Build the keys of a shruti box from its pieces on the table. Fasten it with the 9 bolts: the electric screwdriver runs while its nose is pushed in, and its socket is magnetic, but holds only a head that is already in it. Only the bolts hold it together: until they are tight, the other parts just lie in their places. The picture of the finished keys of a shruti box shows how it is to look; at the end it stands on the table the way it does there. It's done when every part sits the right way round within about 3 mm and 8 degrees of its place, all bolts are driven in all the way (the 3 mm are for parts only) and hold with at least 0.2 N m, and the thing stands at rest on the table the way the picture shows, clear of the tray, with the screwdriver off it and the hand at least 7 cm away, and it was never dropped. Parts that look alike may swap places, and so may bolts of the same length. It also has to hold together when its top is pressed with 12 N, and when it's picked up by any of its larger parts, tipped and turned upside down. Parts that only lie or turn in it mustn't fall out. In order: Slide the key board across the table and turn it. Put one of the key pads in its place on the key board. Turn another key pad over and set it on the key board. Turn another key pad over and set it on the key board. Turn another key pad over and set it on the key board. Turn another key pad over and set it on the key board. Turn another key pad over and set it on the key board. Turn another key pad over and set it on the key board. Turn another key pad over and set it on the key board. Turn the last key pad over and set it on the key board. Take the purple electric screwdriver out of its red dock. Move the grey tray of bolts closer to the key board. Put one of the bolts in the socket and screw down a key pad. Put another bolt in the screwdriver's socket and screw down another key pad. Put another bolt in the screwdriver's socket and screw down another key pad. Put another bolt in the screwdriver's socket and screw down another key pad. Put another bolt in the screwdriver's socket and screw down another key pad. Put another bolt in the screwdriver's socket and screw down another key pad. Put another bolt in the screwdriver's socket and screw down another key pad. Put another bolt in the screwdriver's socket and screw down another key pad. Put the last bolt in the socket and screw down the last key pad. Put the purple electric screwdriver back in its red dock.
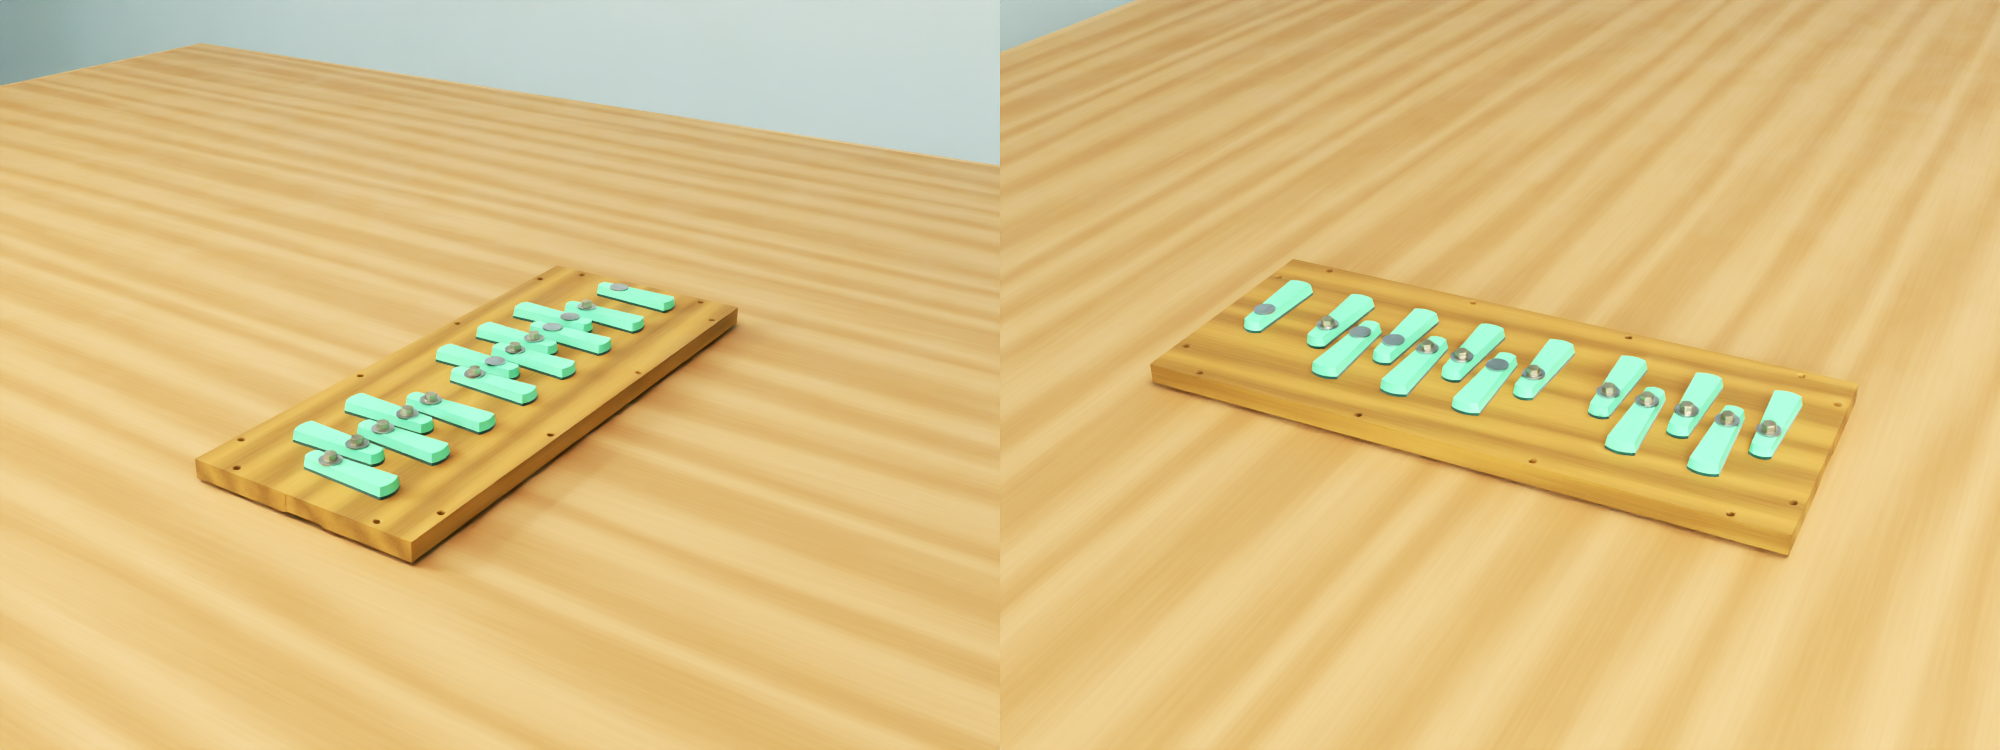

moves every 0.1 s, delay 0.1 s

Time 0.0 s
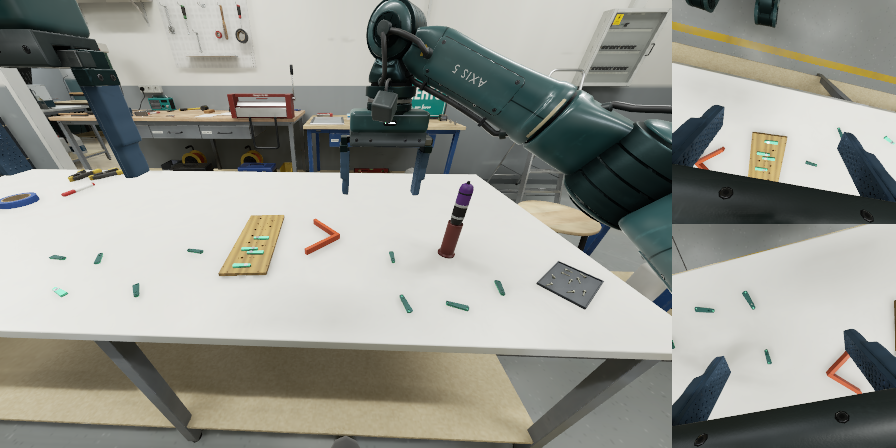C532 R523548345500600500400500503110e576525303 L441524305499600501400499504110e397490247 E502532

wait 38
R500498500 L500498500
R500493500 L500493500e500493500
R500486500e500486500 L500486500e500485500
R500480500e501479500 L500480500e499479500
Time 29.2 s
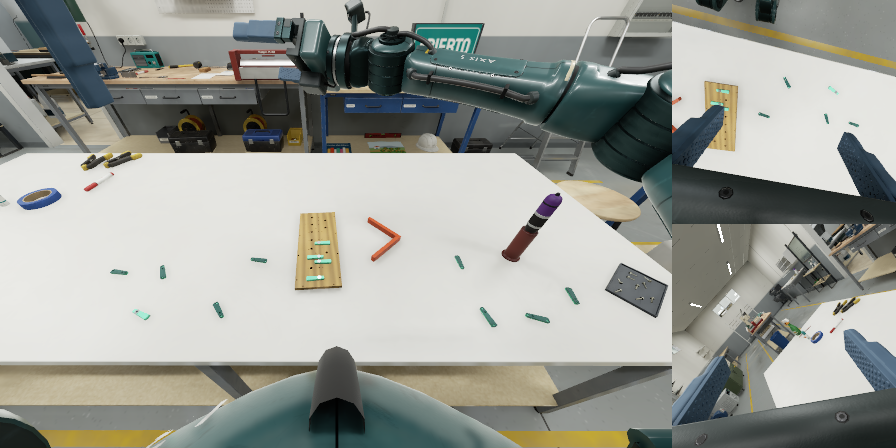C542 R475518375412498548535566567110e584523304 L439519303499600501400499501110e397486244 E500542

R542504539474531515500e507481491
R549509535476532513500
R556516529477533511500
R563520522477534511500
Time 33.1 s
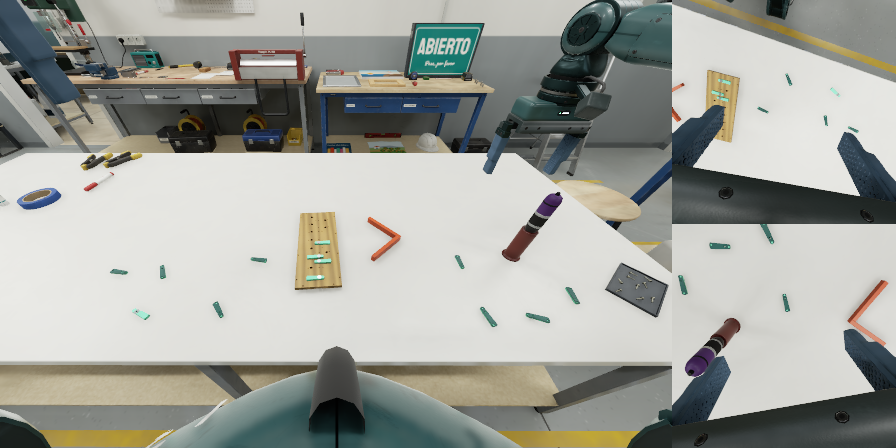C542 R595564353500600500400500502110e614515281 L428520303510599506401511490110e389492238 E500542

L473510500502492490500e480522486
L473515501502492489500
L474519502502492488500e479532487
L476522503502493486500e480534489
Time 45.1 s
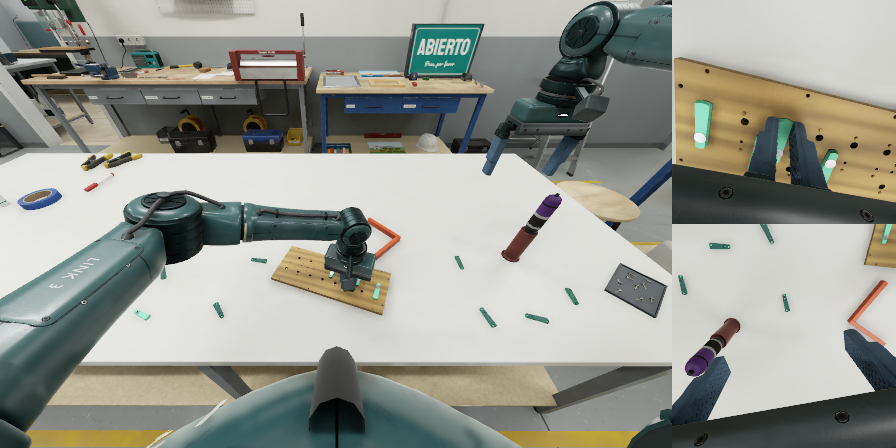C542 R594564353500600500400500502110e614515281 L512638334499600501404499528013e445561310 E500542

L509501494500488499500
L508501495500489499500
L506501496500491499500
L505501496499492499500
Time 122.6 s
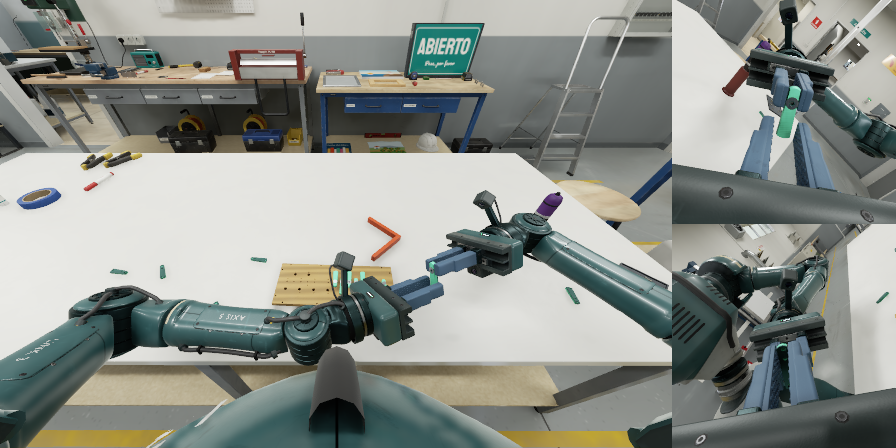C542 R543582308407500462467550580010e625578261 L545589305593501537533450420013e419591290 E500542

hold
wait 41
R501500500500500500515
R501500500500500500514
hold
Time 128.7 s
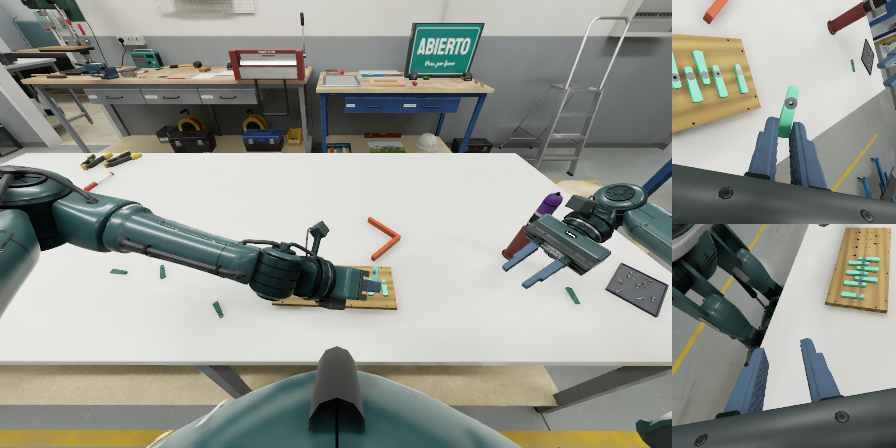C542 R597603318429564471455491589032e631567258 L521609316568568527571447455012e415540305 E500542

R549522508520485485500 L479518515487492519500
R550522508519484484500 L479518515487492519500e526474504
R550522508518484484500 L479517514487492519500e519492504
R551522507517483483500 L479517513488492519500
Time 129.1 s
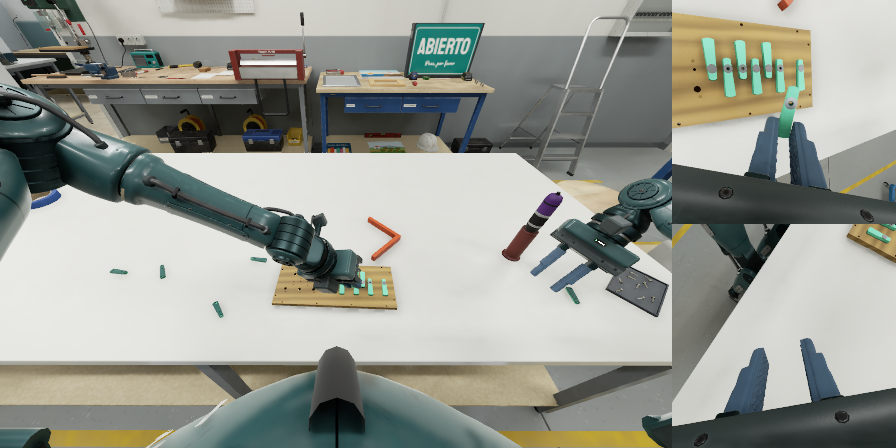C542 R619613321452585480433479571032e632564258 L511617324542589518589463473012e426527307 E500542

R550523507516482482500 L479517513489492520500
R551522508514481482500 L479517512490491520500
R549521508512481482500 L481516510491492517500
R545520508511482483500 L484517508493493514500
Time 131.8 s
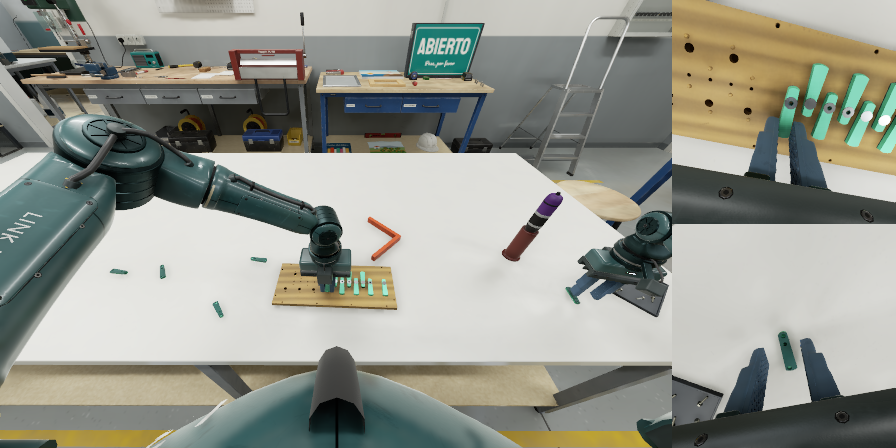C542 R656634326500600500403500525032e632566257 L498635332501600501600499496012e439538311 E500542

R500515500 L500505499
R500512500 L500505500499500500500
R500508500
R500505500 L501502500
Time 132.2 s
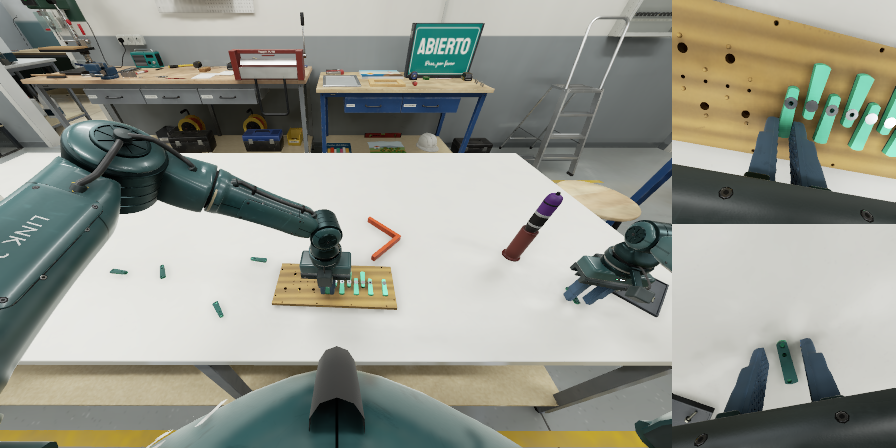C542 R656640326500600500403500524032e631569258 L498637332501600500600499495012e440539311 E500542

hold
hold
R500500500500500500468
hold
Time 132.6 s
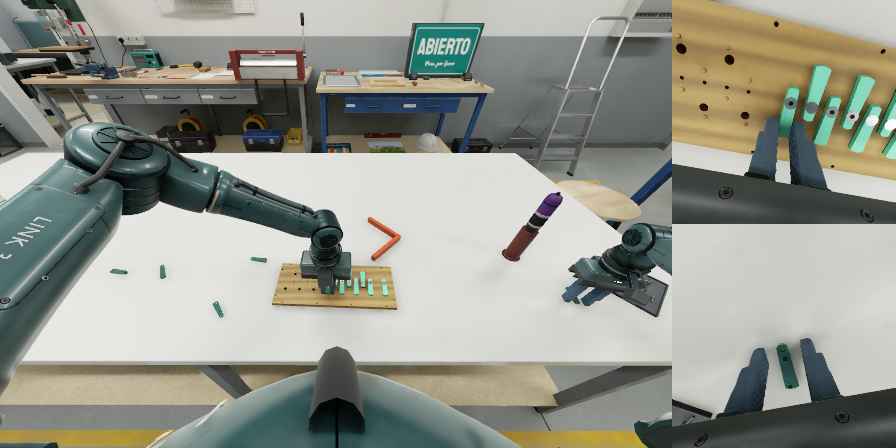C542 R656641326500600500403500524031e630569258 L498637332500600500600500495012e440539311 E500542

hold
hold
hold
hold
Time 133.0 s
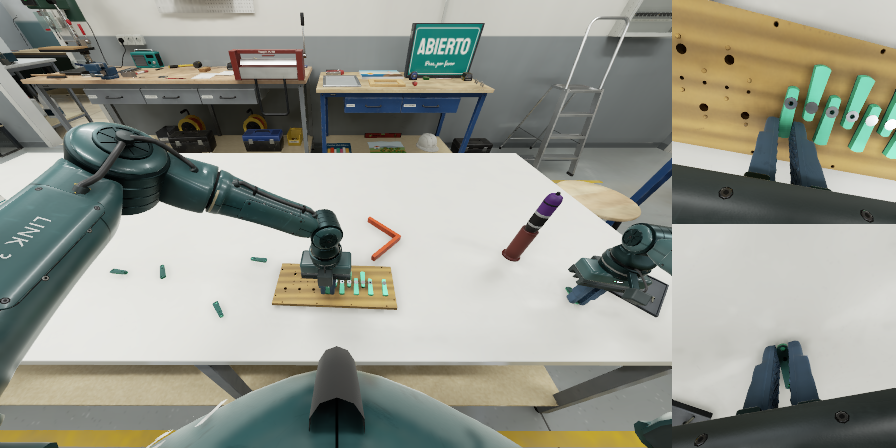C542 R656641326500600500403500524010e630569258 L498637332500600500600500495012e440539311 E500542

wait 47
L500502499500500500515
L500502499500500500507
L500501500
hold
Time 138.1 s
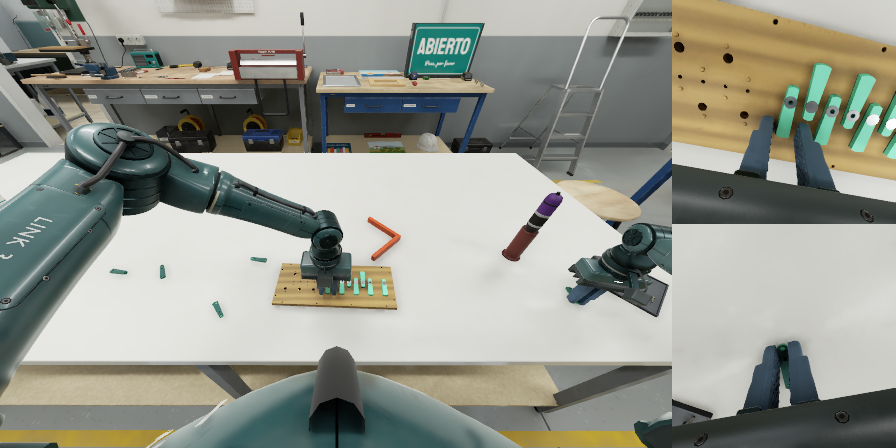C542 R656641326500600500403500524010e630569258 L498638331500600500600500495019e440539311 E500542

R500498500 L501498500
R500494500 L500494500
R499487500500501501500 L500487500
R496479500499502502500 L502480498501501498500
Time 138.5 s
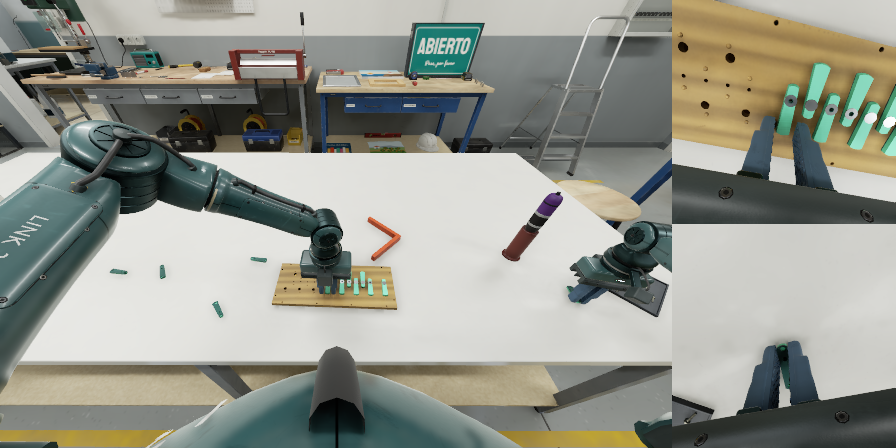C542 R656637326499600499403499525010e631568257 L498633331501600500600499495019e439537311 E500542

R488476499498504504500e505488497 L505478496502502495508
R474477496495509509500 L509479493504504491500
R461477493492515514500 L513480490506506486500
R452477492490518517500 L517481487508508482500e478488494
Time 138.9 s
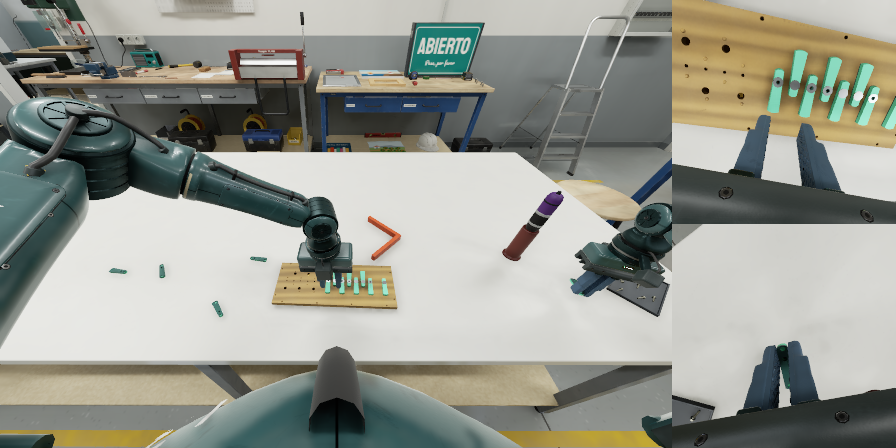C542 R645627325486599494408490538010e633563256 L502624328514599506598486488027e432531309 E500542

R448477491488519518500 L519483486510509481500
R447479491486519519500 L519483486511508481500
R446480492484519518500 L519482487511508481500
R445479493482518517500 L520481486511508481500
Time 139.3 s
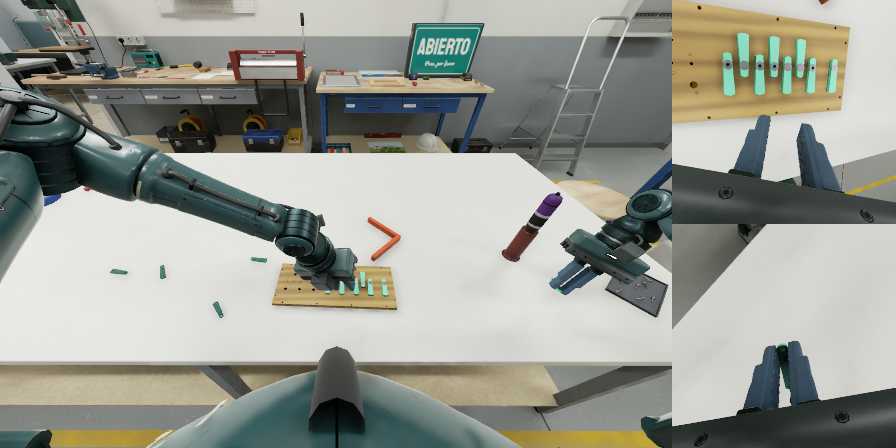C542 R622618321458589483428479566010e632564257 L511617322544588517588462471027e422530306 E500542

R445477492481517517500 L520482485512508481500
R446476492480516517500 L520482485513507481500
R447476492479515516500 L520481485514507481500
R448476492478514515500 L520480486514506482500
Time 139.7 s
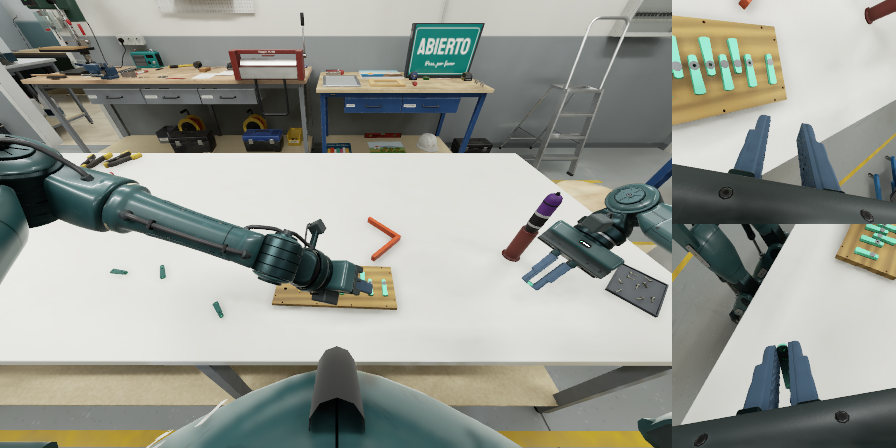C542 R596606317431566471454490588010e631567258 L520608314571565527568445451027e412544303 E500542

R448476492477513515500 L519479487515505482500
R447476492476512515500 L518479487516505482500
R448476492475510514500 L517480486516504482500
R449476492475508514500e497508502 L517480486516503482500
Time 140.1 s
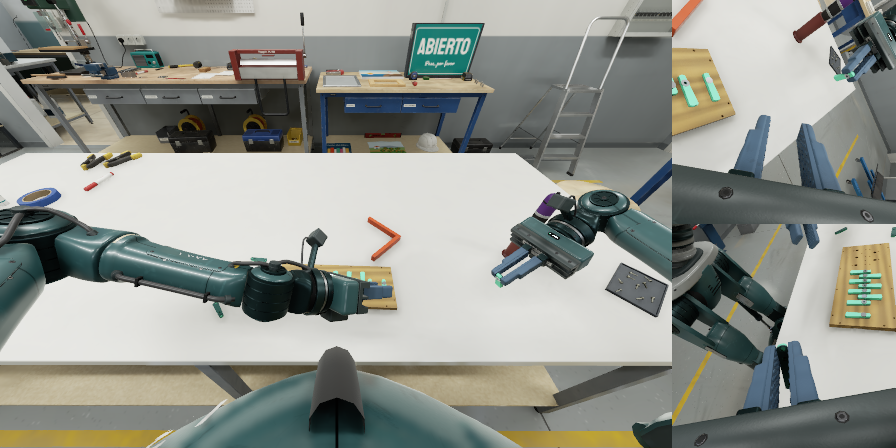C542 R576597314416542465467512594010e630571258 L527599309586540533551443436027e406565298 E500542

R449475493474507514500 L517479486516503482500
R450475495473506513500 L516479486516502483500
R453478494476504512500 L517482489514501485500
R458482494481502510500 L519487494510500489500
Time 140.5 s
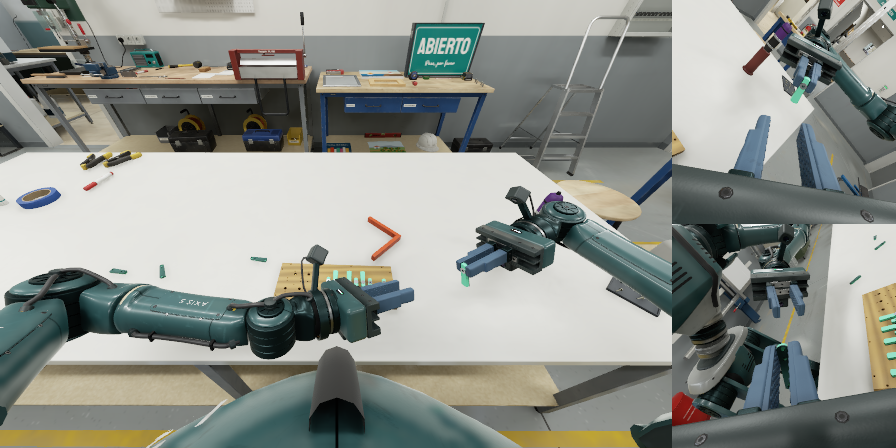C542 R554586311408511462469541586010e627575260 L535590303593509535535448422027e408585289 E500542

R467488494487501507500 L518492499507500493500
R478494494493501503500 L514497503
R488498496 L509500503
L505500502
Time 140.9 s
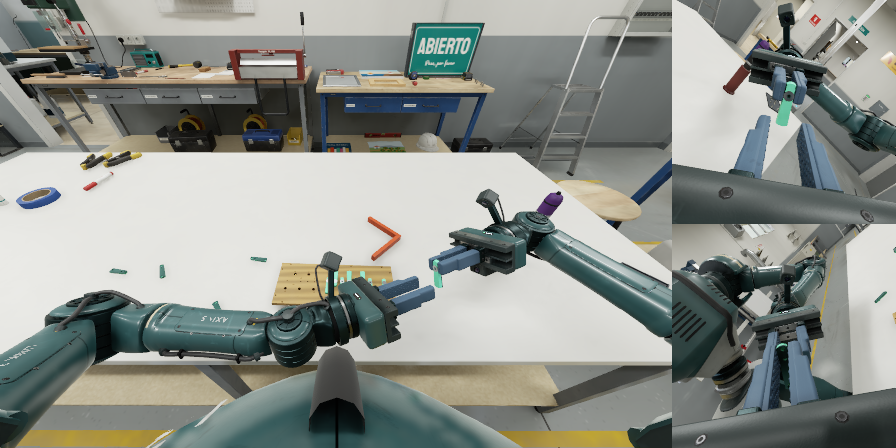C542 R543582308407501462468550580010e626578261 L541588303593501536532451419027e414591288 E500542

hold
hold
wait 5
L502500501
L507501503500499499500
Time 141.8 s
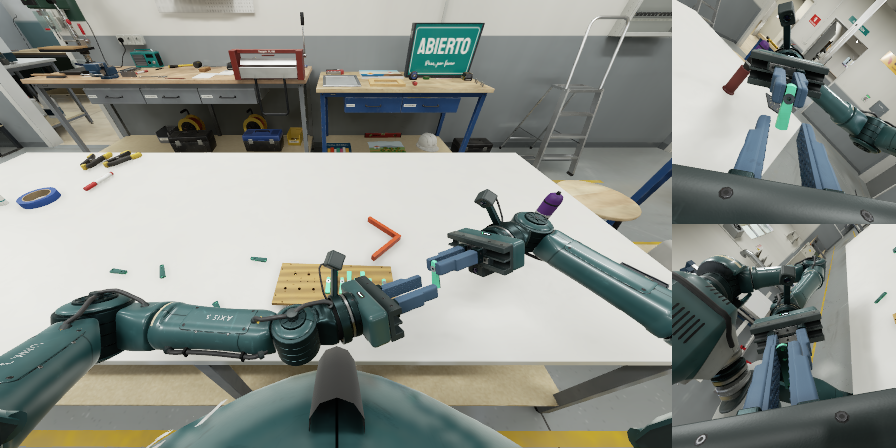C542 R543582308407501462468550580010e626578261 L541588304593502536532451419027e415591288 E500542

L511502504
L511501503
L507501502
hold
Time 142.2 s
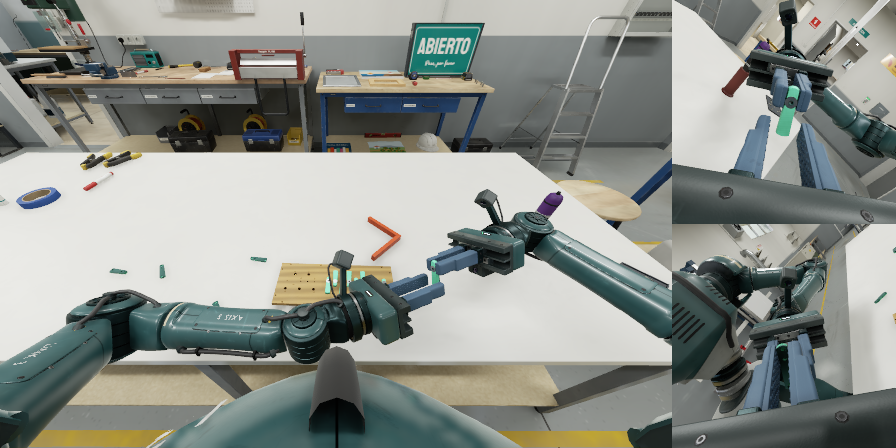C542 R543582308407501462468550580010e625578261 L546589305593501537532451419027e419593289 E500542

L500500500
L500500500500500500473
hold
hold
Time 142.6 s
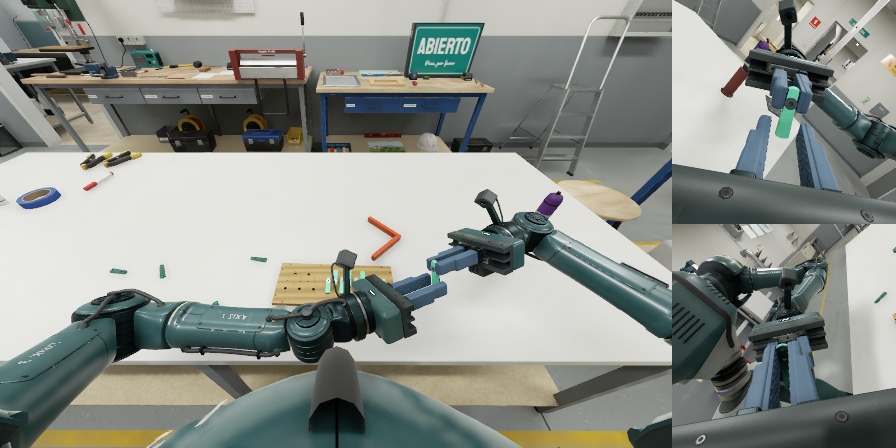C542 R543582308407501462468550580010e626578261 L546589305593501537532451419017e420593289 E500542

hold
hold
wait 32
R500500500500500500514
hold
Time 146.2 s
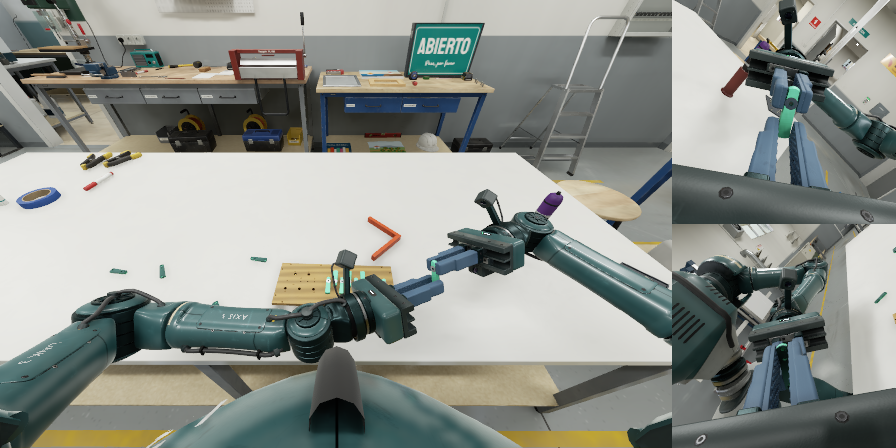C542 R543582308407501462468550580015e626578261 L546589305593501537532451419013e420593289 E500542

hold
hold
hold
R504500501 L496499498
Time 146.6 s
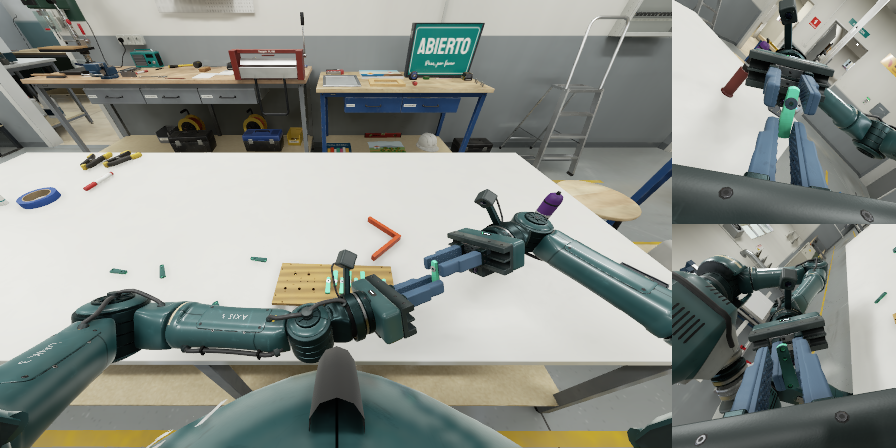C542 R543582308407501462468550580024e626578261 L546589305593501537532451419013e420593289 E500542

R508500503 L490500496
R513501506501500499500 L483502496498500502500
R516503508502500496500 L477505498495500505500
R514508509505500491500 L476511504491499510500
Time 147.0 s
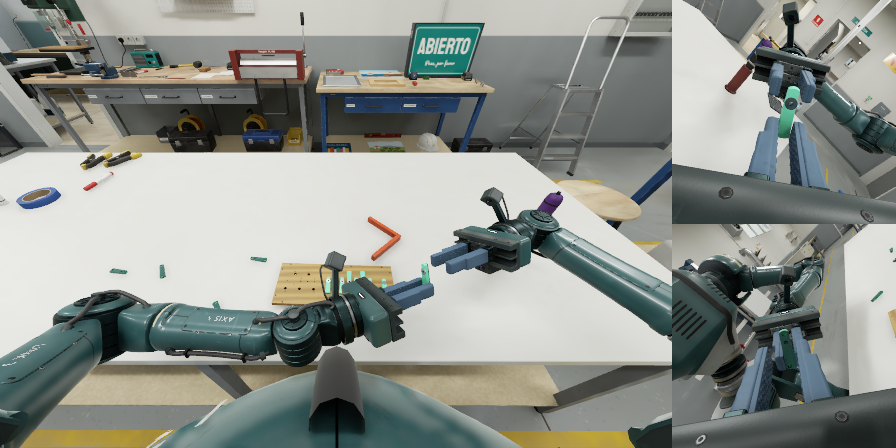C542 R549583311407506463470549582024e626577261 L537590304593508537535448422013e412589288 E500542

R509513509508500486500 L476518510486499515500
R506515509510499483500 L475522515483498518500
R505516509510499481500 L474523517482497519500
R504517509511499481500 L474523517482496520500
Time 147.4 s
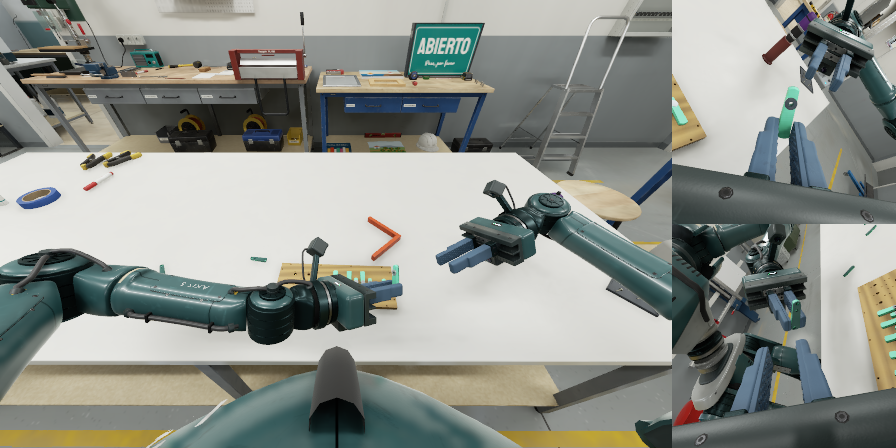C542 R552590315413535465481543588024e626573264 L526600311585541534553442438013e406568296 E500542

R504517509511499481500 L474523517482496521500
R504516509511499481500 L473521516483495521500
R504516509511499481500 L473520516483493521500
R505515509511498480500 L473520516484493521500
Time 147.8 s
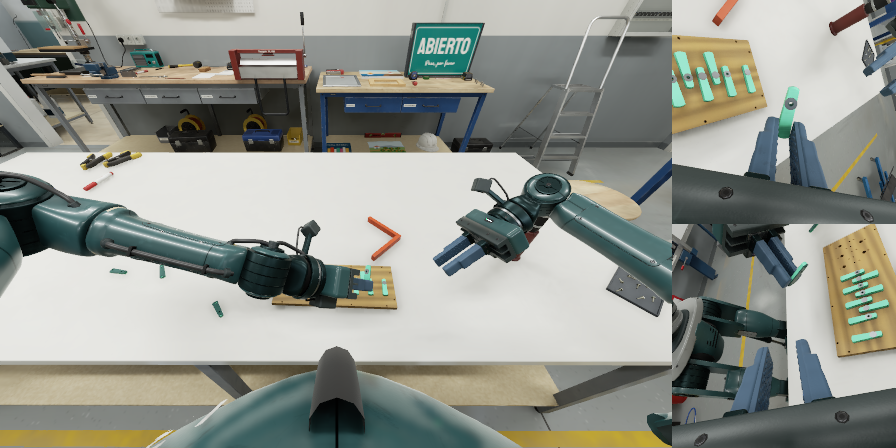C542 R554597319429564471490531594024e626570267 L514609318564572526575449458013e409541302 E500542

R506515510510498480500 L472521517485492521500
R505515510510498481500 L471520517485491522500e526468505
R505516509510497481500 L471520516486491522500
R506515509510497480500 L471520514486490522500
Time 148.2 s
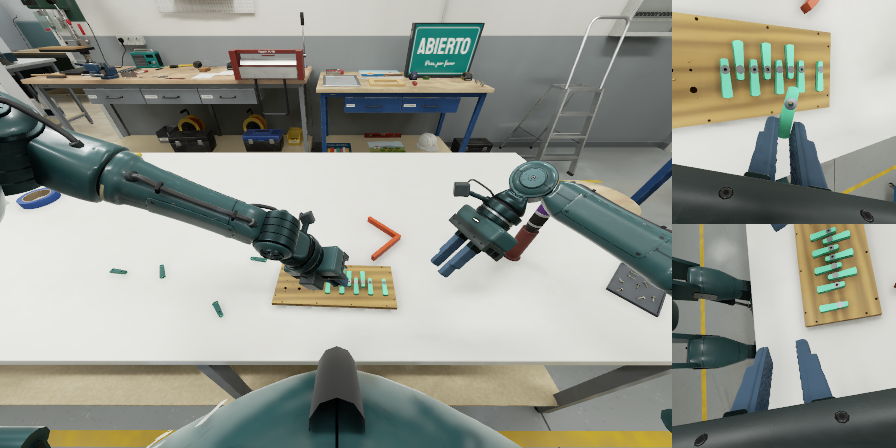C542 R557604324452586481494519598024e624568272 L502618326534593514593470478013e420526305 E500542

R507513510509497480500 L471519513487490522500
R507513510509497480500 L473518512489491521500e518510508
R507513509509497480500 L477519511492492518500e514519508
R507512509509498481500 L484522508495494512500
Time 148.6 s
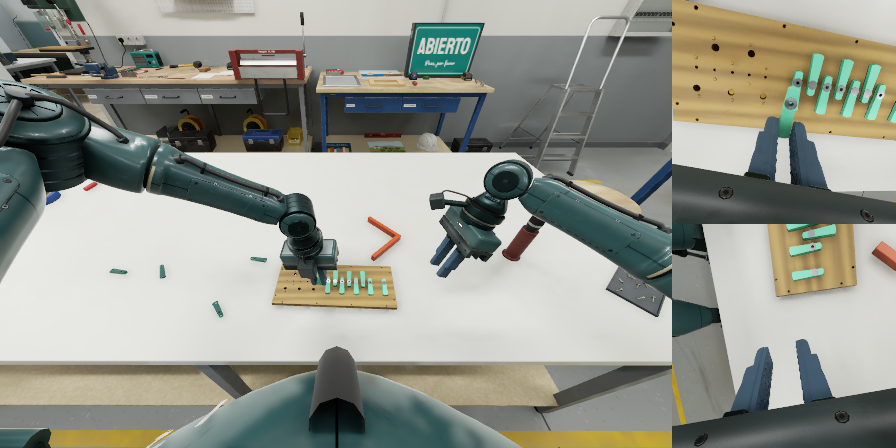C542 R560610328481598492494507600024e621567277 L491627331504600502600496494013e428531308 E500542

R506511509508498482500 L491524504497497507500
R505508507506498486500e493497510 L496519501
R503505505504498491500 L498512500e499512501
R502502502502499495500 L500506500
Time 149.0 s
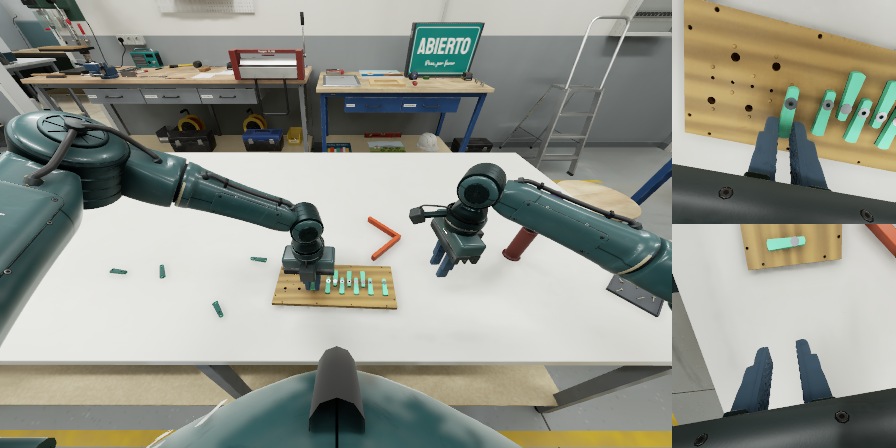C542 R562612331499600500492500600024e618566281 L489634332500600501600500495013e430537309 E500542

hold
hold
hold
hold
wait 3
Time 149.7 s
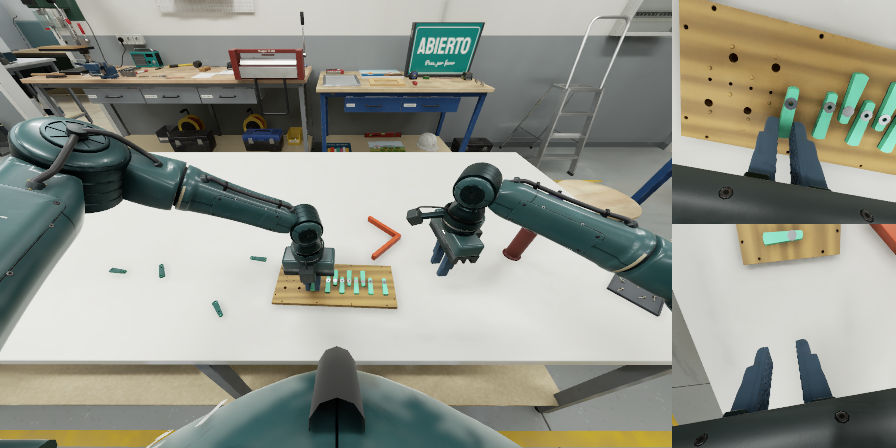C542 R562612331500600500492500600024e618566282 L489634332500600501600500495013e430537309 E500542

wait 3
L500501500
L500503500499500500500
L500504500
L500505500
L500505500500501500500
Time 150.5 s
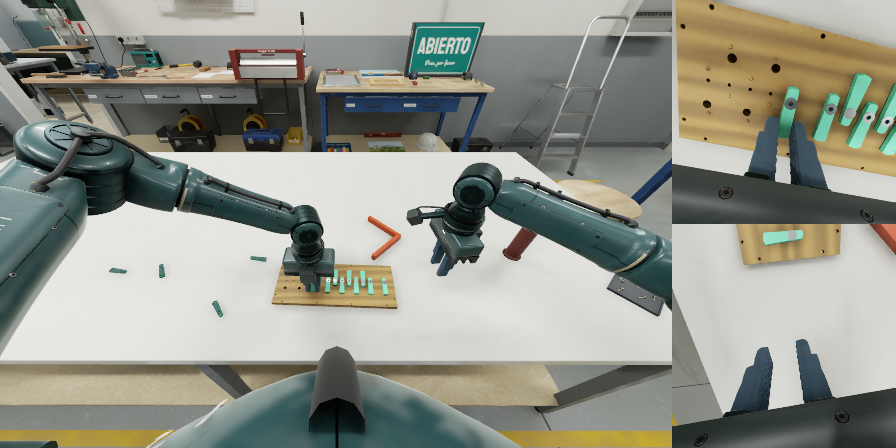C542 R562612331500600500492500600024e618566282 L489635332500600500600500495013e430538310 E500542

L500504500
L500503501
hold
hold
hold
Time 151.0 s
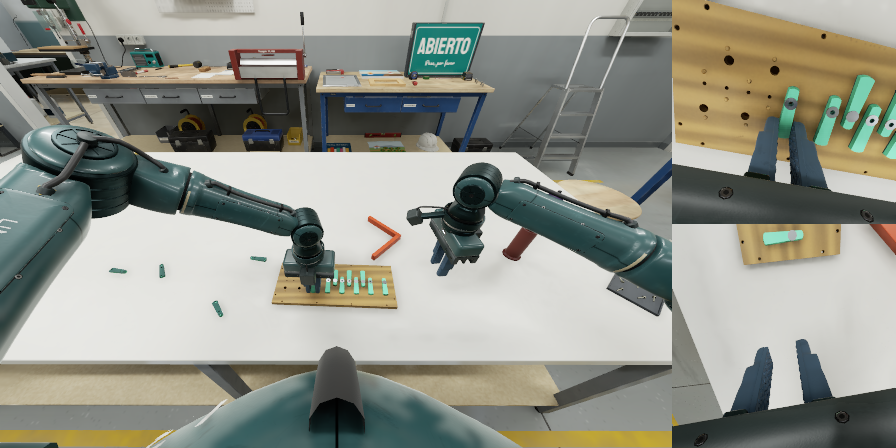C542 R562612331500600500492500600024e618566282 L489636332500600500600500495013e430539310 E500542

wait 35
L500501500500500500515
L500501500500500500507
hold
hold
L500497500
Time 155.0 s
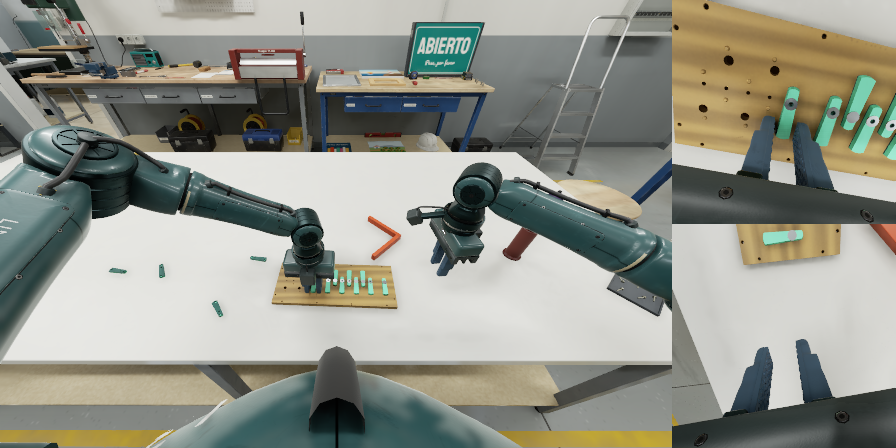C542 R562612331500600500492500600024e618566282 L489637332500600500600500495020e430539310 E500542

L500492499
L499486500500498500500
L497480502500496500500
L488481508499489500513
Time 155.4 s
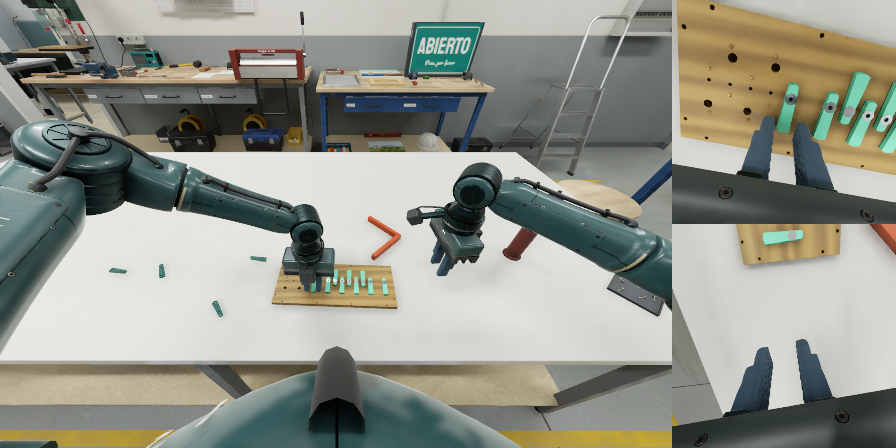C542 R562612331500600500492500600024e618566282 L489632332500600500600500497020e428536309 E500542

L475487515499478501500
L463493521500468501500e478493493
L456495525501462500500e472501491
L455497528500459500500
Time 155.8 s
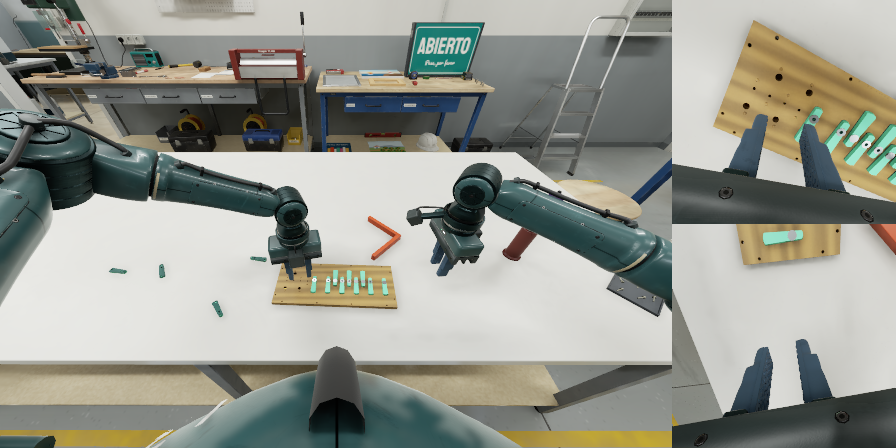C542 R562613331500600500492500600024e618566282 L474627341500600500591500541033e418535306 E500542

R500501500 L454500529500458501500
L454500528500459501500
L454499527500459500500
L459501524501463500500e487511494
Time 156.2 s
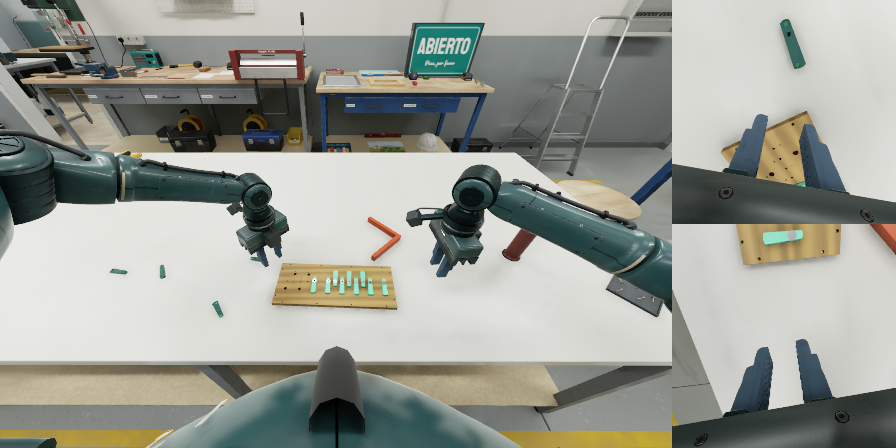C542 R562613331500600500492500600024e618566282 L456627352500600500555500583033e410538302 E500542

Re500500500 L467506520501470501500
L479510514500480501500e498511500
Re500498500 L491510507500491500500
L497510501e501507501
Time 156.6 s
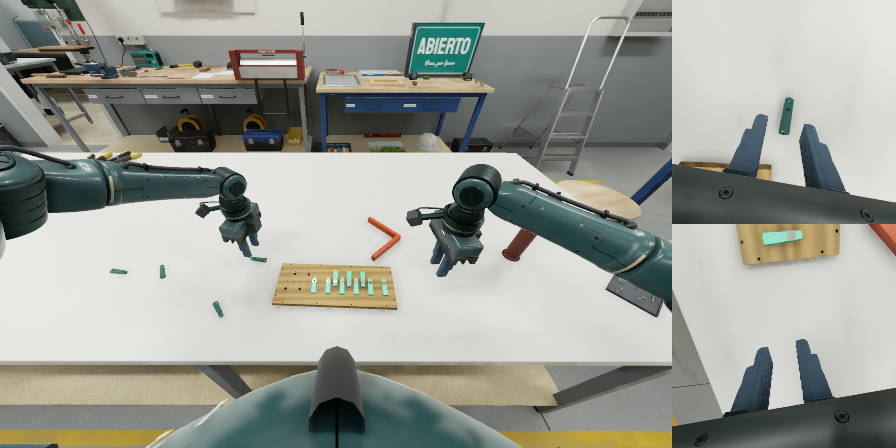C542 R562614331500600500492500600024e618567282 L443631359500600500518500598033e408545301 E500542

Re500503500
hold
hold
hold
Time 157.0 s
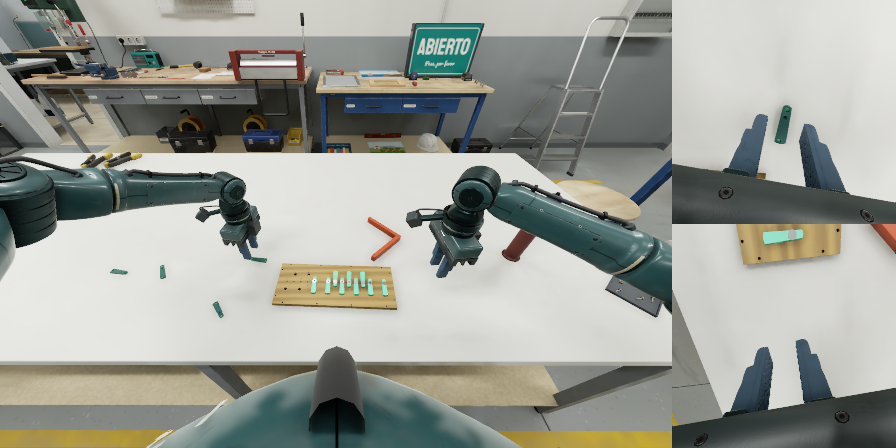C542 R562613331500600500492500600024e618567282 L443631359500600500518500598033e408544302 E500542

hold
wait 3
L500502500500499500500
L499506501
L499511501500498500500
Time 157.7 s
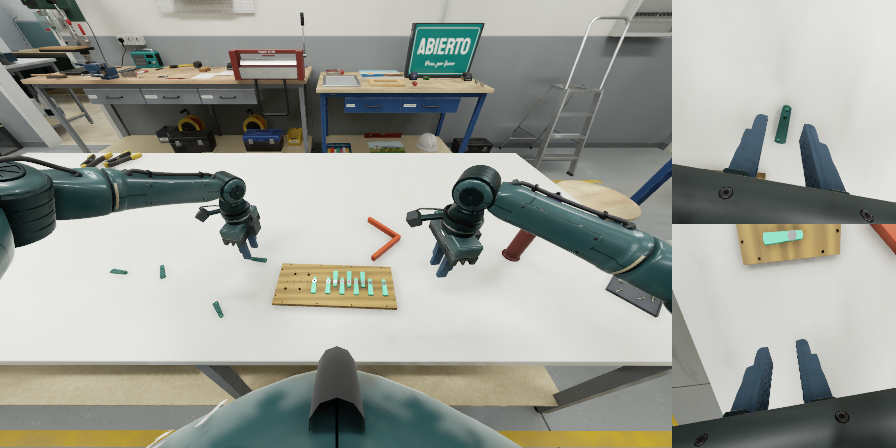C542 R562613331500600500492500600024e618567282 L443632360500600500517500599033e408545302 E500542

L500514501501497500500
L500515501
L500513501500499500500e506505503
L501510500
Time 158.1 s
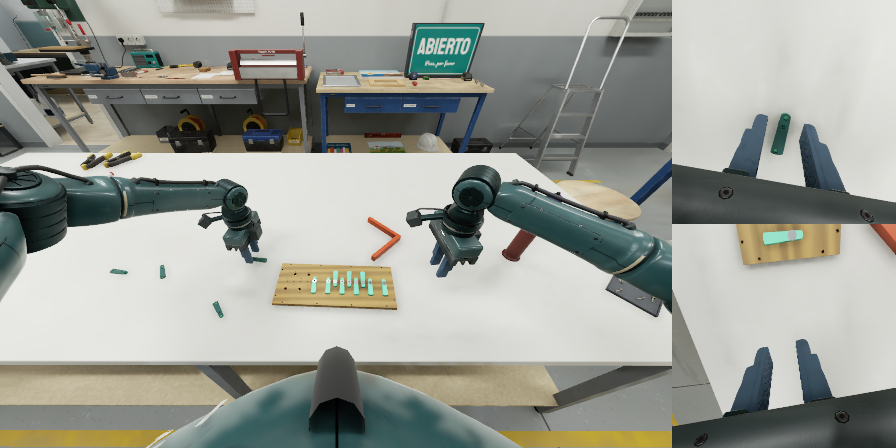C542 R562614331500600500492500600024e618567281 L443639360500600501514499599033e410549302 E500542

L500506500
hold
hold
L501500500500500500468
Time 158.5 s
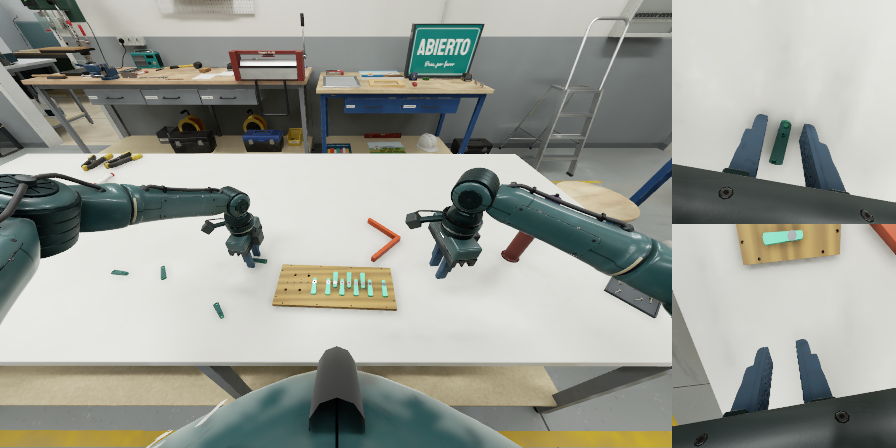C542 R562614331500600500492500600024e618567281 L443642360500600501514499599033e411550303 E500542

hold
L500500500
hold
hold
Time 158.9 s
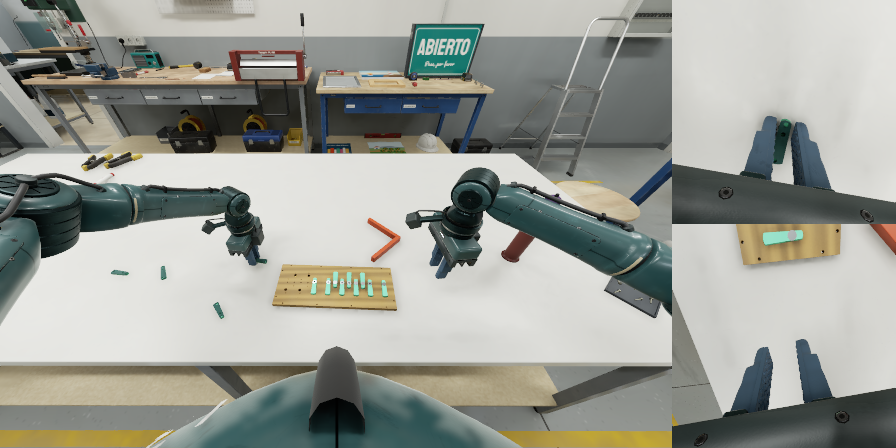C542 R562614331500600500492500600024e618567281 L443642360500600500514500599011e411550303 E500542

hold
hold
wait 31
R500500500500499501503 L500499500
R498500499502496503500 L500495500
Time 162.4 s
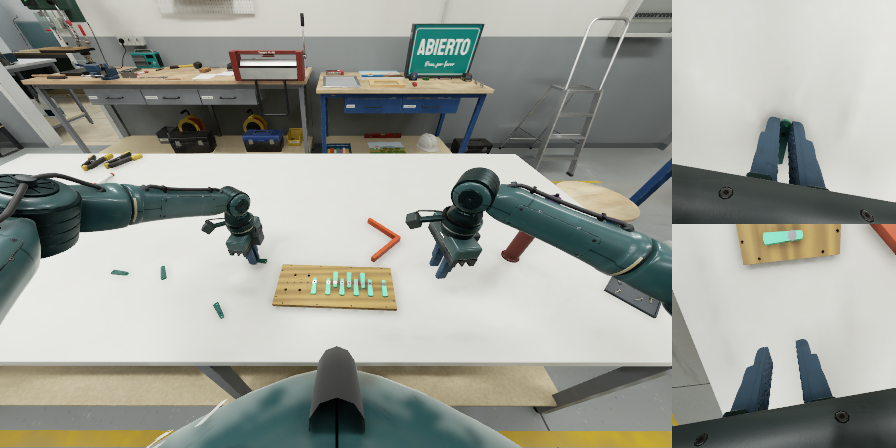C542 R562614331500600500491500600027e618567281 L443641360500600500514499599010e411550303 E500542

R495499497504493506500 L500489500
R491498494506487511500 L502482498500499499500
R488497493509482516500 L507478495498498497500
R487497492512480517500 L517479489495495491500
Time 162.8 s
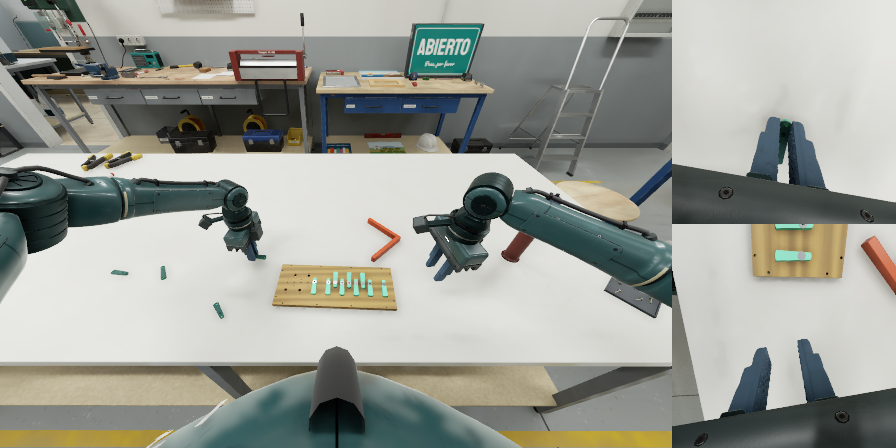C542 R558614329483598508473488596027e623567274 L444634359502600500512500599010e408546302 E500542

R487496491514480517500 L528483483493492486500
R487495491516480517500 L537486478491490482500e491501495
R487494491517480516500 L542487474488489479500
R487494490518481515500 L544486473487488479500
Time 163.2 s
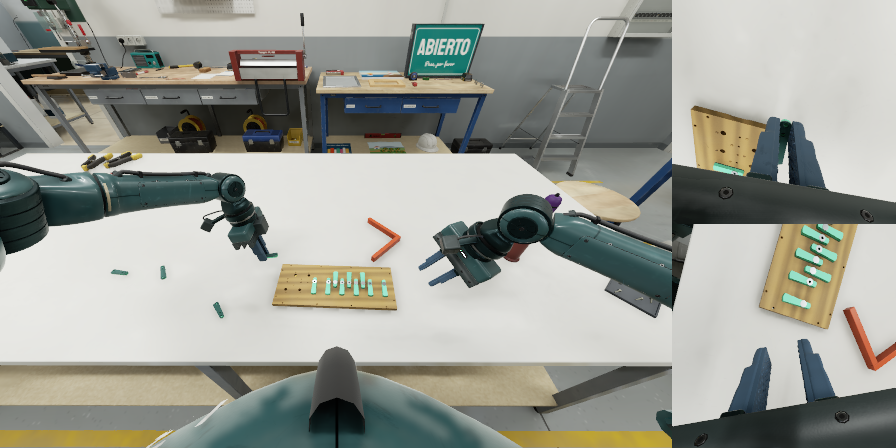C542 R552611324455587520453457577027e630565261 L459627350528595489499512599010e404546299 E500542

R487493490520482515500 L543487472486489479500
R488494491521483514500 L543487473485490479500e495513495
R488494491522485514500 L543487474484490479500
R488494490523486513500 L541487475484491481500
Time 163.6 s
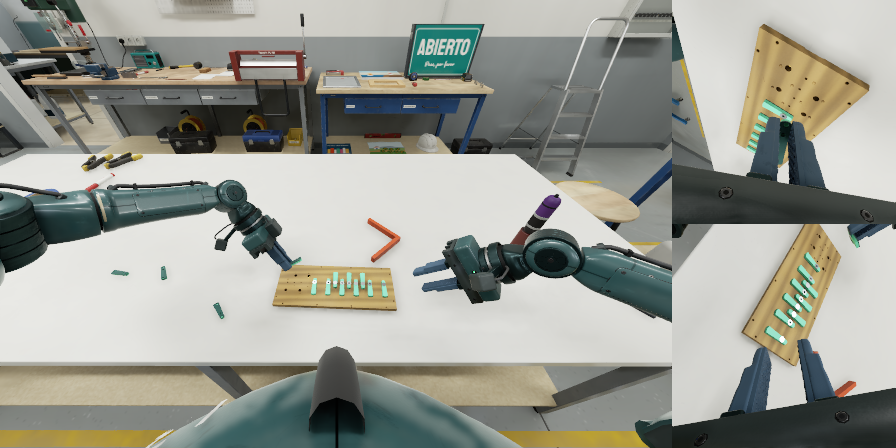C542 R546610320431566530450427545027e635562249 L479623338559577476491536593010e402554297 E500542

R489493491523488512500 L538487475483492482500
R490493492522490511500e502507485 L535485476484493483500
R491494492522491510500 L533486478485494484500
R491493492523492509500e497519483 L533486478484495484500e502532492
